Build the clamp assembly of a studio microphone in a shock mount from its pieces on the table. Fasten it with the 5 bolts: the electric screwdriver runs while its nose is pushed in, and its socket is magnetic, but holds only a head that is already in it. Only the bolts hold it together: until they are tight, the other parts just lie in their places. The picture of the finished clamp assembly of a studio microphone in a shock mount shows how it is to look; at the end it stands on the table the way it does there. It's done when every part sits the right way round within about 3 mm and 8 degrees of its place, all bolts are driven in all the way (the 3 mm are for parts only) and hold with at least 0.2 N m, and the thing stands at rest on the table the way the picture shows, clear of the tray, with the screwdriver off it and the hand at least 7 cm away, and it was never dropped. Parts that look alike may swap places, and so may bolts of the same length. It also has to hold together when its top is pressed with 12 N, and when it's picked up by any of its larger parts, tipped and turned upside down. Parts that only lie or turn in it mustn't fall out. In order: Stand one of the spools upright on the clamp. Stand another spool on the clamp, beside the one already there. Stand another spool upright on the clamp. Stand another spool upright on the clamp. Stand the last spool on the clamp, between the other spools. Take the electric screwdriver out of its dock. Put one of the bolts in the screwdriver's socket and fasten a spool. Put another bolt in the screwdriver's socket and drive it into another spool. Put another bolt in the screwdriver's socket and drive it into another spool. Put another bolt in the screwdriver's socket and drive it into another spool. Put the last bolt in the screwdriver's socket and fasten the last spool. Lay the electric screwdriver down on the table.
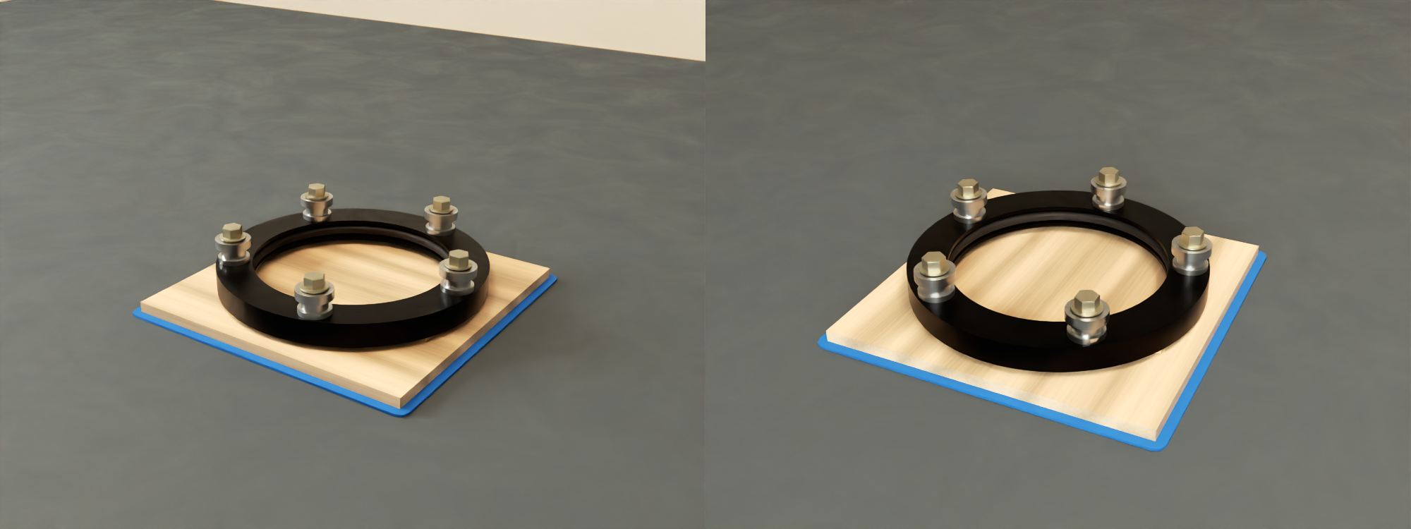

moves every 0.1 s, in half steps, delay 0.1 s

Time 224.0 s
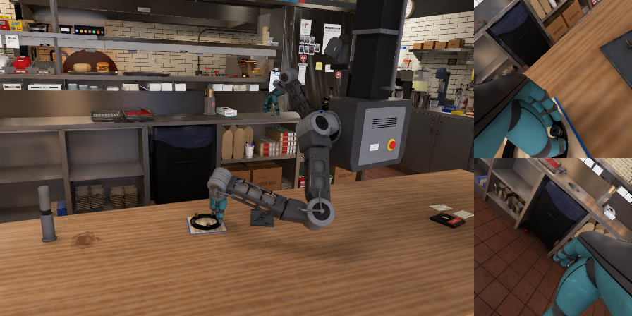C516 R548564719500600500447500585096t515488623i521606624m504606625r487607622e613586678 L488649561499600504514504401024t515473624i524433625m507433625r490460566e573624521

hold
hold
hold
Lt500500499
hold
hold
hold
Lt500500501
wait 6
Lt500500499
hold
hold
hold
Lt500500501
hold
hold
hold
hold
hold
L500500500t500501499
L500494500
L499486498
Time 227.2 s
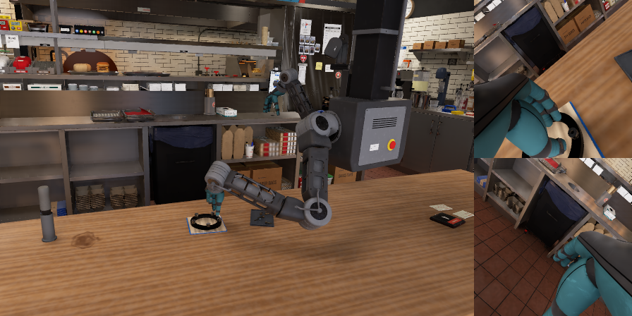C516 R548564719500600500447500585096t515488623i521606624m504606625r487607622e613586678 L484638558499599511522511403025t515473625i524433625m507433625r490460566e569624521

L448436467523474498500
L447442464523472498500
L445444464523472498500
L444448467524472499500
L445448469524472499500
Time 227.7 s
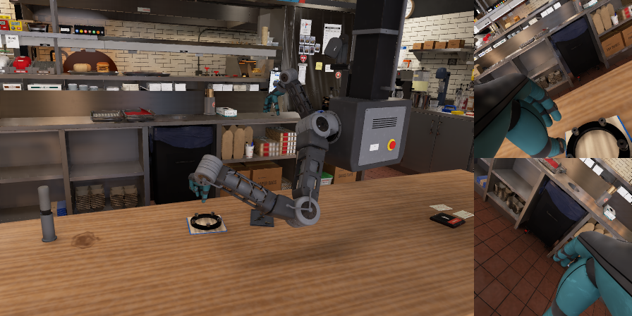C516 R548564719500600500447500585096t515488623i521606624m504606625r487607622e613586678 L467620549495594534548532418025t515473625i524433625m507433625r490460566e557623522

L447448468523472498500
L448448467521474498500
L448450467521474498500
L447452468524472499500
L448454465524472499500
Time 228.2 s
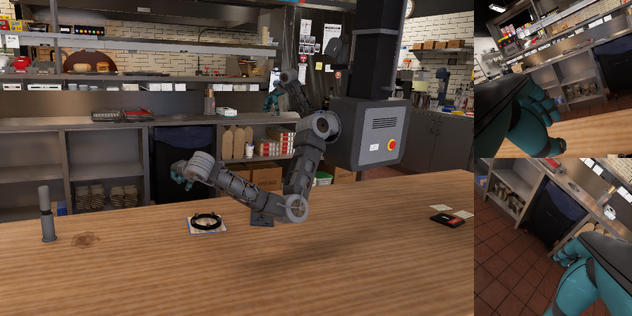C516 R548564719500600500447500585096t515488623i521606624m504606625r487607622e613586678 L454607542488586550565545439025t515473625i524433625m507433625r490460566e549621522

L449458465523472498500
L450458466523472498500
L450458471524472499500
L448456470524472499500
L446456466523472498500
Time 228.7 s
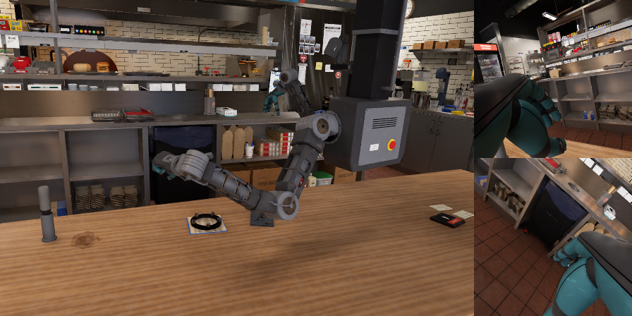C516 R548564719500600500447500585096t515488623i521606624m504606625r487607622e613586678 L439594533474573564578554470025t515473625i524433625m507433625r490460566e541618524

L446458466521472498500
L448462470521472498500
R500498500 L448466472523472498500
R500494500501500502500e508498512 L448468472524470499500
R502482499503500507500e513498523 L450466471524470499500
